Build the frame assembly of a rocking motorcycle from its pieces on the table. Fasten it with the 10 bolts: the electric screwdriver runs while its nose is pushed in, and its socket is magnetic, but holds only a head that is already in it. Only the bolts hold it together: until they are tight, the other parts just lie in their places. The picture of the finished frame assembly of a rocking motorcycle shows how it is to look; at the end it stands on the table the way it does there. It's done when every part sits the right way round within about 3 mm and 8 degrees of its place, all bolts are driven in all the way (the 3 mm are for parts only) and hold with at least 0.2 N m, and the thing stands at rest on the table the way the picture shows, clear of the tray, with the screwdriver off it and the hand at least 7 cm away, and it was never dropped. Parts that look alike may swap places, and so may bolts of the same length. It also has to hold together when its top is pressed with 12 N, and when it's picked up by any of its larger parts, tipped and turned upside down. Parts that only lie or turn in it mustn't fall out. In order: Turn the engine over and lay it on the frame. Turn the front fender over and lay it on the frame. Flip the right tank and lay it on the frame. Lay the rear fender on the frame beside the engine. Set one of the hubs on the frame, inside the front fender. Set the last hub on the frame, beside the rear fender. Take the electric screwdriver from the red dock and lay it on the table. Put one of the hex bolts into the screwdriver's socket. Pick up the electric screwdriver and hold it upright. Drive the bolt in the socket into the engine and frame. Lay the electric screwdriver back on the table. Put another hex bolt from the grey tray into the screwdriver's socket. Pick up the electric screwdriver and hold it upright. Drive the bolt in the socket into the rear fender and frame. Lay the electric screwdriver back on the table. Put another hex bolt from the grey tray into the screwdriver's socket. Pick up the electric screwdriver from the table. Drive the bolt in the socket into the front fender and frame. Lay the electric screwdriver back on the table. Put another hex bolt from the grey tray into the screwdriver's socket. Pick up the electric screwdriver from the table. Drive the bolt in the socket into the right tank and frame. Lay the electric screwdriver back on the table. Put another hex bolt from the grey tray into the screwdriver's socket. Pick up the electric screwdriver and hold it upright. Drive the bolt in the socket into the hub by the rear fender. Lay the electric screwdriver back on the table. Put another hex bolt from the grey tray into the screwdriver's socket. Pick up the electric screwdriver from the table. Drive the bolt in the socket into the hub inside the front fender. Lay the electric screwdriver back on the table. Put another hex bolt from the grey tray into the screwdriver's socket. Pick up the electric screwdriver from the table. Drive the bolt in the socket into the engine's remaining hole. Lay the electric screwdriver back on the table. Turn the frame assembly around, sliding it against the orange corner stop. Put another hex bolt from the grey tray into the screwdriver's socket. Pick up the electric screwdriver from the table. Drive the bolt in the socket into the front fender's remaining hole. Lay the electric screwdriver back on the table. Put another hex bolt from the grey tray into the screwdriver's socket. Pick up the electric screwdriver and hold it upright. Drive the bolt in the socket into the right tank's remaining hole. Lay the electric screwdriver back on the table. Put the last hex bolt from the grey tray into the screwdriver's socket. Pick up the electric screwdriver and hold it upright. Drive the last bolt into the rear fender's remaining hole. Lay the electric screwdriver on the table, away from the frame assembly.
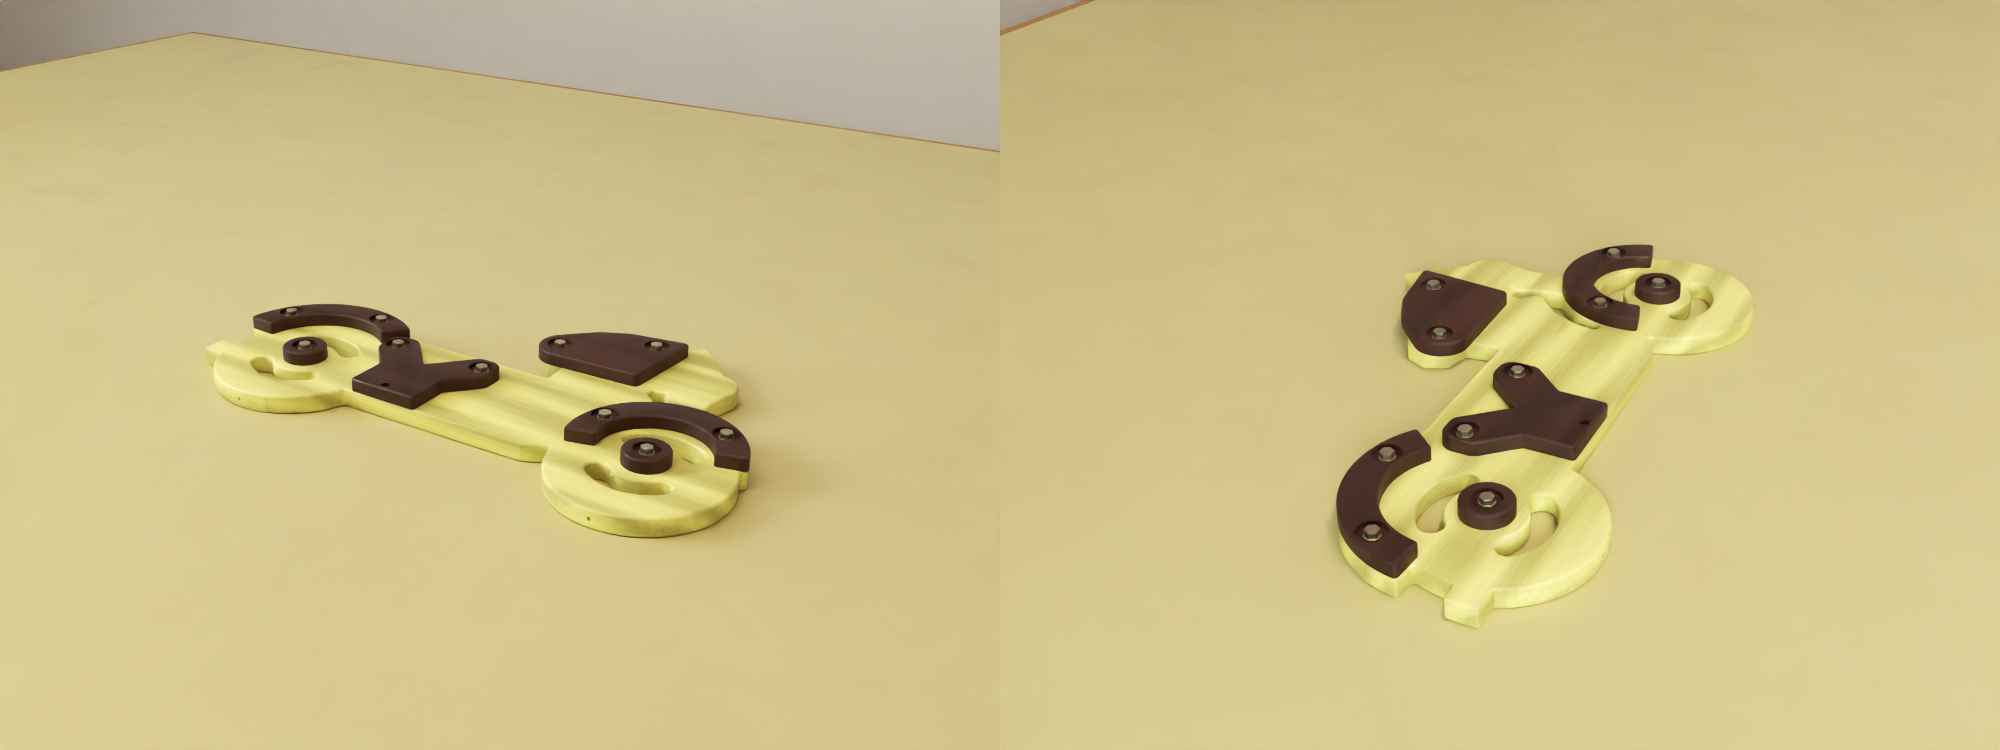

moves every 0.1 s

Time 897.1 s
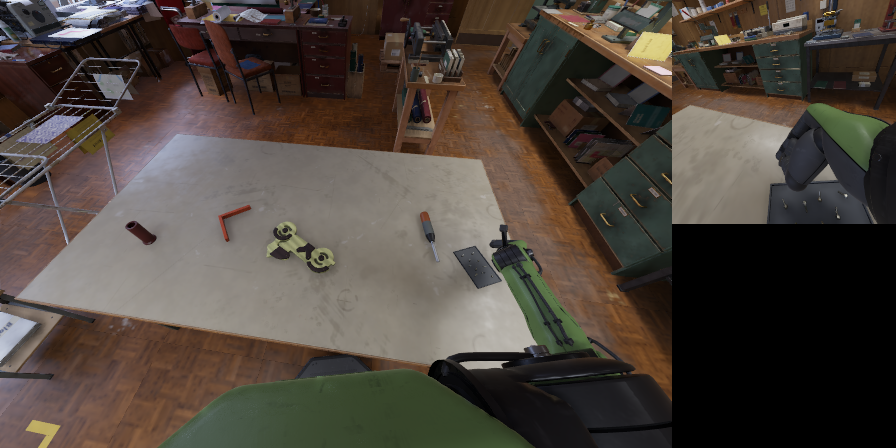C554 R640664354494574567600504505000t521544580i518546624m506543574r490541566e604608252 E495554

R484498505506484498500
R482498504506483498500
R479497503507483498500
R476497501506483498500
R474496499506483498500
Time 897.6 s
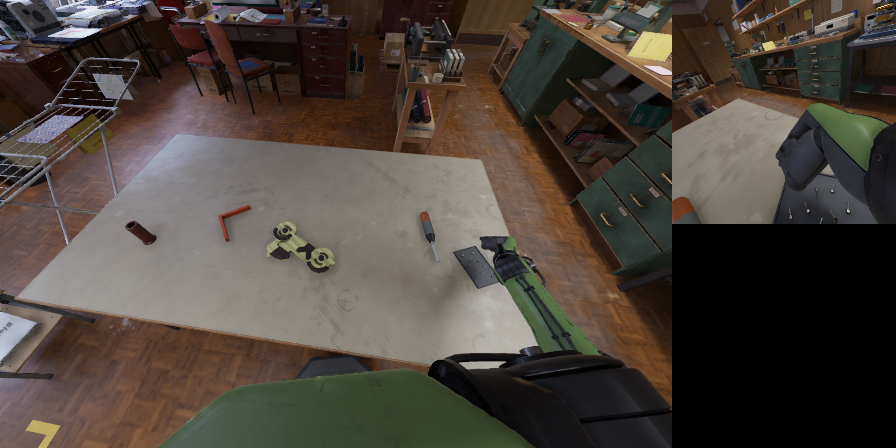C554 R630663356475567570594499534000t521544580i518546624m506543574r490541566e606607246 E495554

R473496497507483499500
R471495495507483499500
R469495493507483499500
R468494491507483499500
R466494489507483500500
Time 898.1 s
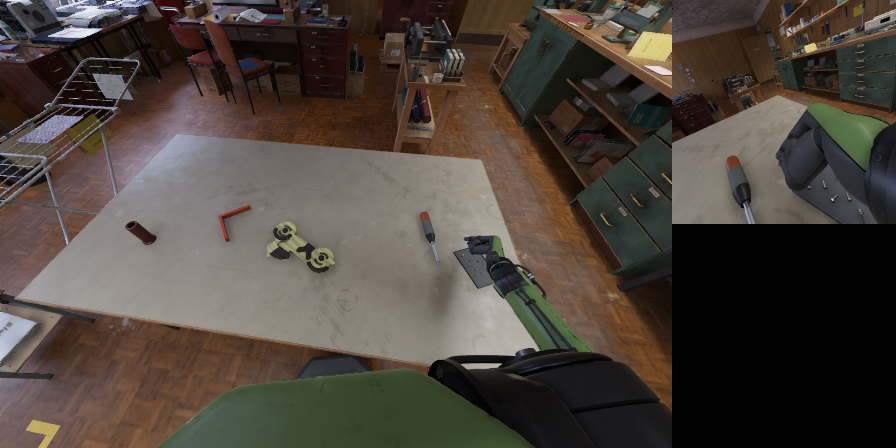C554 R616660353457560568581492558000t521544580i518546624m506543574r490541566e607606240 E495554

R465493487507484500500
R466493485506485501500
R468493483506485501500
R473494485506487501500
R479495488504491501500
